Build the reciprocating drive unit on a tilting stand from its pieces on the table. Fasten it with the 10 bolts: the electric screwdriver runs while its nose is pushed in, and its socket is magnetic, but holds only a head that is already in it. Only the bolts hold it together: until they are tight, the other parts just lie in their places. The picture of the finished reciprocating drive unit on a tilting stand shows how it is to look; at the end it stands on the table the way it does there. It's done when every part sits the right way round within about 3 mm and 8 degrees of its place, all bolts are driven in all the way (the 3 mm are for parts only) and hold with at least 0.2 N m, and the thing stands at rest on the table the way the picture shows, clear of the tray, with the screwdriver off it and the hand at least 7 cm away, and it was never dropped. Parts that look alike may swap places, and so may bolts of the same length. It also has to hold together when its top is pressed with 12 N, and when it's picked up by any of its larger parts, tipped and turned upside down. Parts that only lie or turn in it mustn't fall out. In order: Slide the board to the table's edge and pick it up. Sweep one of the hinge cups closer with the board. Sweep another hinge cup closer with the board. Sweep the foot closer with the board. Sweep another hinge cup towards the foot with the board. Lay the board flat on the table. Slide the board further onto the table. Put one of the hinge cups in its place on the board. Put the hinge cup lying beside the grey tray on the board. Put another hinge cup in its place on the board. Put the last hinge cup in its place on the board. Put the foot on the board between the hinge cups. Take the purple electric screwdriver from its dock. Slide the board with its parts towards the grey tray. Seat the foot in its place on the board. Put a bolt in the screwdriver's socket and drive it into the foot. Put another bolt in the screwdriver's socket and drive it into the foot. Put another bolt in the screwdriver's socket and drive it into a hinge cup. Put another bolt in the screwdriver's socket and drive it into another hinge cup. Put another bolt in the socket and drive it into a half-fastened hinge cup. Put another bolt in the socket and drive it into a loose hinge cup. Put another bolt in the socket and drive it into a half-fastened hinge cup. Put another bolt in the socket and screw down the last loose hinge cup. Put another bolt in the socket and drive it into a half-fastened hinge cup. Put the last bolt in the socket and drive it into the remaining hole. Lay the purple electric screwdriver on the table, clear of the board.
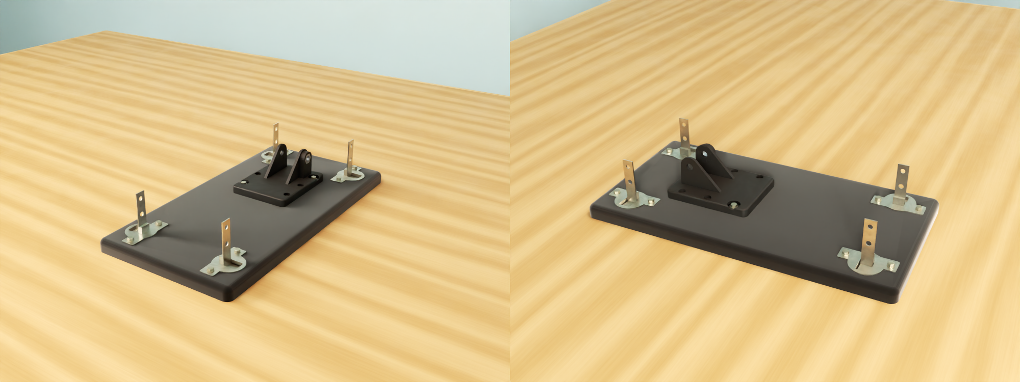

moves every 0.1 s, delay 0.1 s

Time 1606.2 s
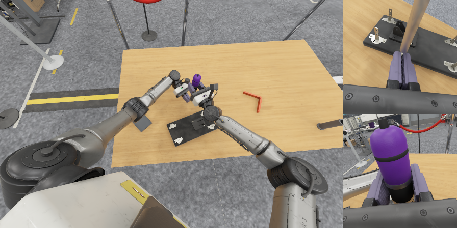C569 R525625342456497590590499544036e595607238 L527669339556534424420500440002e454636310 E534568

R500503500
R500499501
R500499500
hold
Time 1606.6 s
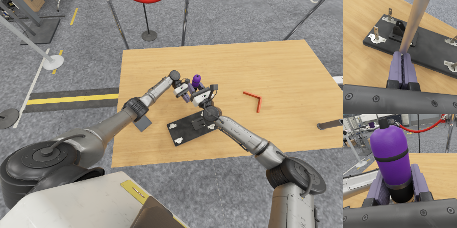C569 R527623340457497590590500543036e596604236 L529666337555534424419500441002e456633309 E534568

hold
hold
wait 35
R500500500500501500500
R501500501500508500500
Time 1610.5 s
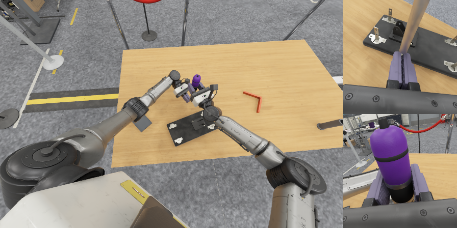C569 R525626342456497590590499544036e595607238 L527669338556534424420500440001e454636310 E534568

R503500501500515501500
R502500501500519500500
R503500502499520500500
R504500502499519501500
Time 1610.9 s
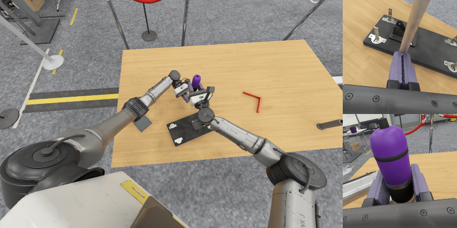C569 R526626342480497598598499520036e592605242 L527669338556534424420500441001e454636310 E534568

R504500501500519501500
R503501500500520500500
R503500500500520500500
R504500500500519501500
